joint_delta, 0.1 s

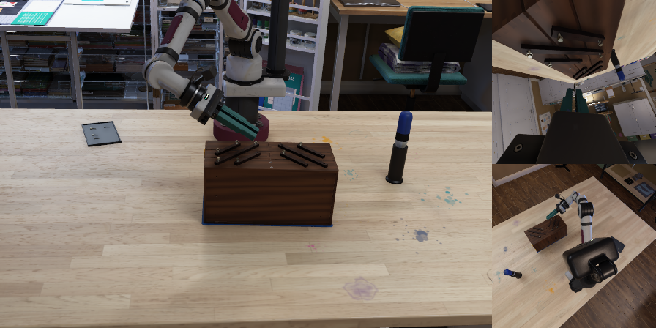R joints 29 43 85 26 102 42, 454 -19 225, 19 85 -49, -85 39 34, 6. Camera 1669 -161 808, -87 9 -48, 8 100 4

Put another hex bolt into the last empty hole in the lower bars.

R447538501567504372494
